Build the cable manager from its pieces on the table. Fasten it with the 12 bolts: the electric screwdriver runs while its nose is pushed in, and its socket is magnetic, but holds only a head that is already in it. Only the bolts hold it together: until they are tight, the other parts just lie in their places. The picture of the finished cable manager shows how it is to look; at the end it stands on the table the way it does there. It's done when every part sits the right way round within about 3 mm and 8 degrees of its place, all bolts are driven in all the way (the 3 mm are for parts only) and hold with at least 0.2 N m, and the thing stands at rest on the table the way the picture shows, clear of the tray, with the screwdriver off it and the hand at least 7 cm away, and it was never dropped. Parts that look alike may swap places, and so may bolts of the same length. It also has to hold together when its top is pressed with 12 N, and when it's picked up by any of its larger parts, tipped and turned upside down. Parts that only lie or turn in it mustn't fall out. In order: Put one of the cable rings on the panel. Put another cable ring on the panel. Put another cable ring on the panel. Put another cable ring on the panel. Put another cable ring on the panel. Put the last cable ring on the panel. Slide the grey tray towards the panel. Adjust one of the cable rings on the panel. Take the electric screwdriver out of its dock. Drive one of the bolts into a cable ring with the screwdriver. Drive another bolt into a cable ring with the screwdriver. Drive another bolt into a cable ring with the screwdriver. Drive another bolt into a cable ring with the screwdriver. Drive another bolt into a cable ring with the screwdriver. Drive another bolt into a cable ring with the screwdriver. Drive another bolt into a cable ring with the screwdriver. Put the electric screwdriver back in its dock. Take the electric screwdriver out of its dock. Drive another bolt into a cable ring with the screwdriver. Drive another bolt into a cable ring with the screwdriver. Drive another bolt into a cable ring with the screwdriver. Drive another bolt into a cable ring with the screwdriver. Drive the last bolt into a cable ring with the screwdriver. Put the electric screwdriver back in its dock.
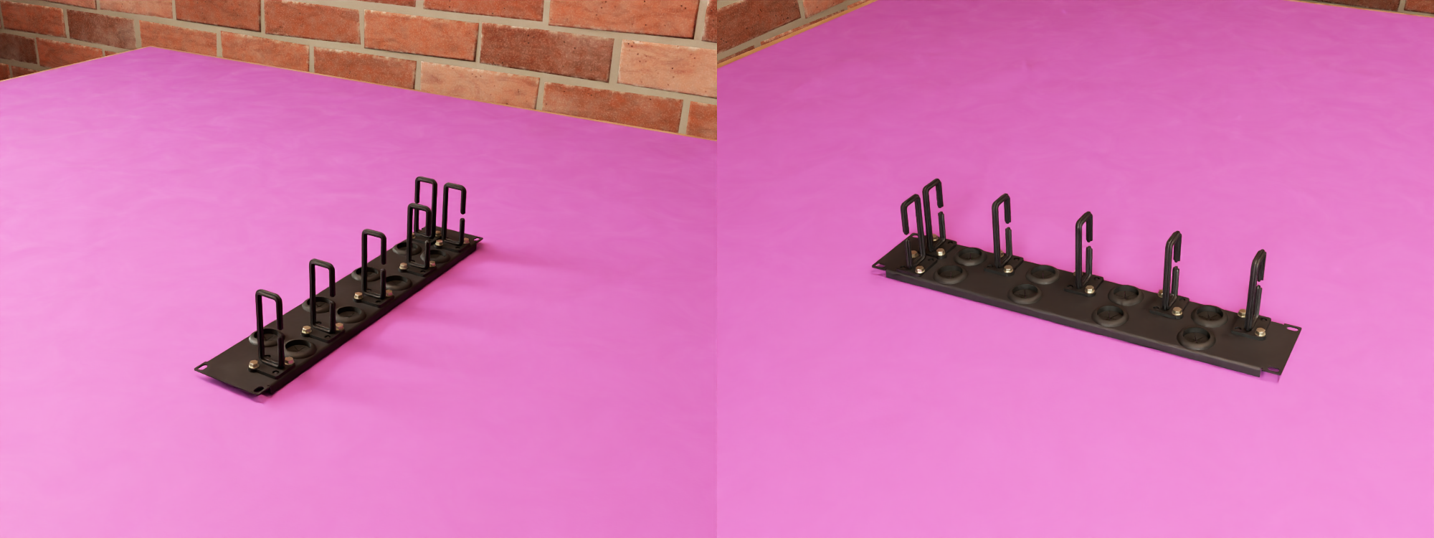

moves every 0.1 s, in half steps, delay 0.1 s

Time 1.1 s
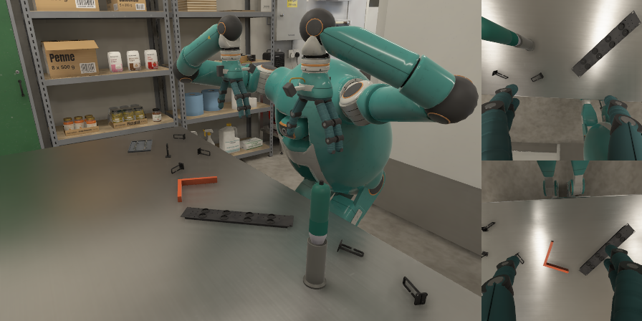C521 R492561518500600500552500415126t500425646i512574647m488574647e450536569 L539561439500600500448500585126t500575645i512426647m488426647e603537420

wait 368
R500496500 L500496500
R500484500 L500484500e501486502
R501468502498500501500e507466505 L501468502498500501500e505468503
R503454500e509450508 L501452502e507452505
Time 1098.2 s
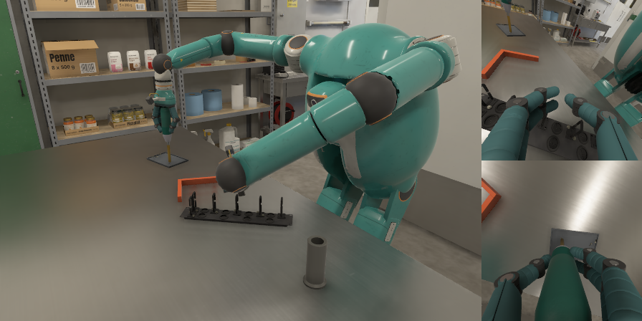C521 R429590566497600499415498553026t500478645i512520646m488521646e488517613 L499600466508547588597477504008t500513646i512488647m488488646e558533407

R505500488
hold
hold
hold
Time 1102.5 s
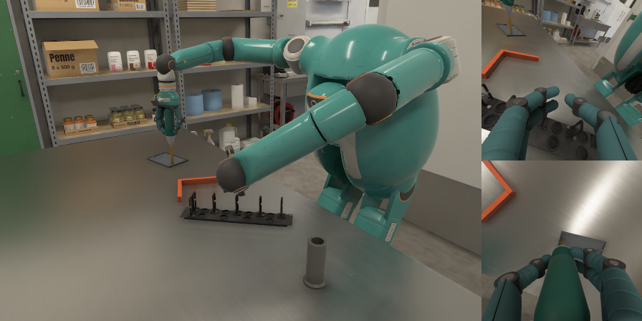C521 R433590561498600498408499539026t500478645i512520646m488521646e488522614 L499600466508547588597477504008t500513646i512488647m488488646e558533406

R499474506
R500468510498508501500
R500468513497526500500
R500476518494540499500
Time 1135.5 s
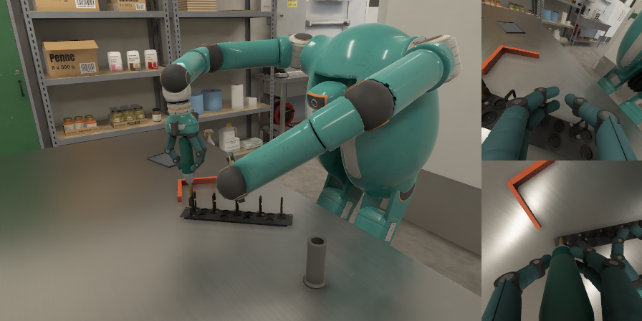C521 R462590473506600501595495468026t500478645i512520646m488522646e474525545 L499604466507547588597478504007t500513646i512488647m488490646e557537408

hold
Lm500494502
Lm500493502
R498510501
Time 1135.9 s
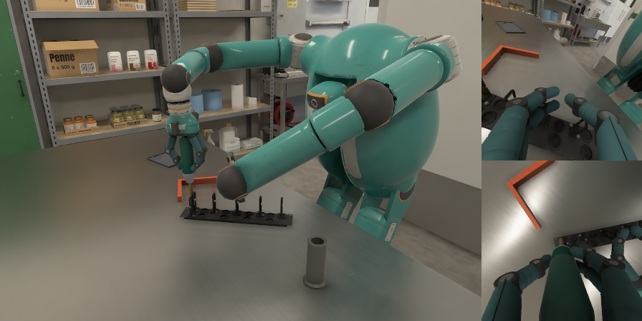C521 R462590473506600501595495468026t500478645i512520646m488522646e474525545 L499604466508547588597478504007t500513646i512488647m488490646e557537408

hold
hold
R500512500 Lm500492503
hold
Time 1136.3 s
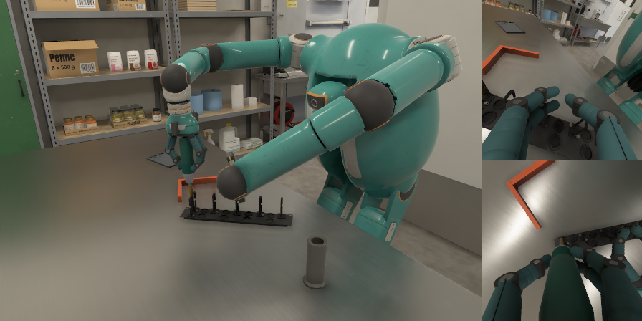C521 R462590473506600501595495468026t500478645i512520646m488522646e474525545 L499604466508547588597478504007t500513646i512488647m488489646e557537408

hold
hold
Lm500492502
R498512501
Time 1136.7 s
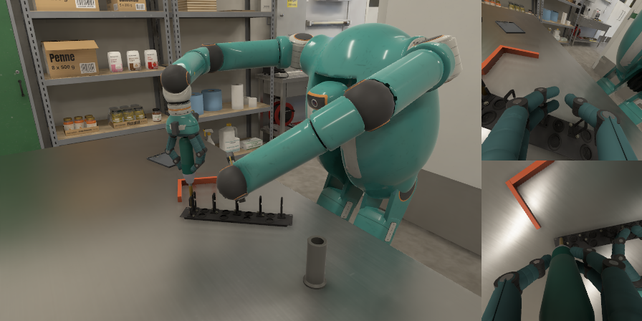C521 R462590473506600501595495468026t500478645i512520646m488522646e474525545 L499604465508547588597478504007t500513646i512488647m488489647e557537408

hold
R500512503
Lm500491503
R498512501
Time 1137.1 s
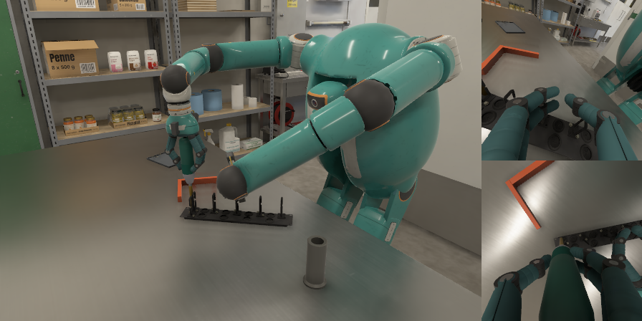C521 R462590473506600501595495468026t500478645i512520646m488522646e474525545 L499604466508547588597478504007t500513646i512488647m488489646e557537408

hold
Rm500476490
Rm500476491
Lm500491502
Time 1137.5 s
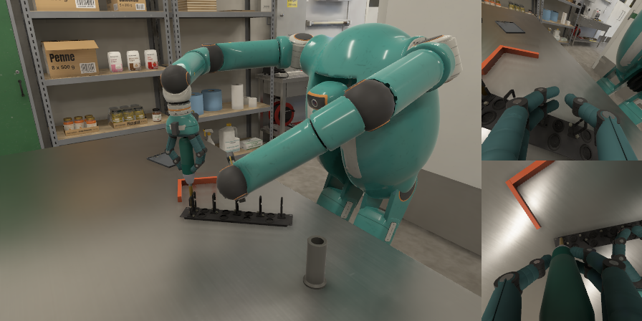C521 R462590473506600501595495469026t500478645i512520646m488522646e474526545 L499604465508547588597478504008t500513646i512488647m488489647e557537408

hold
hold
hold
Lm500490503
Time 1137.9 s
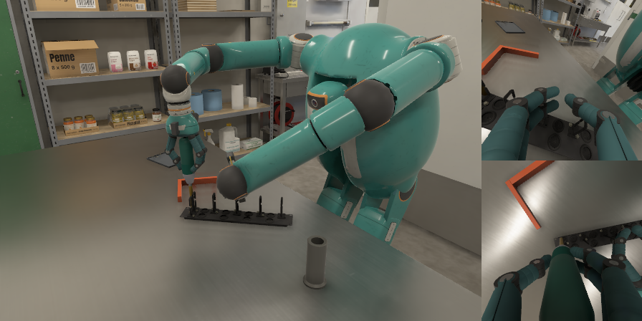C521 R462590473506600501595495468026t500478645i512520646m488522646e474526545 L499604466508547588597478504008t500513646i512488647m488489646e557537408

hold
R498508501
R498504501
R499498498
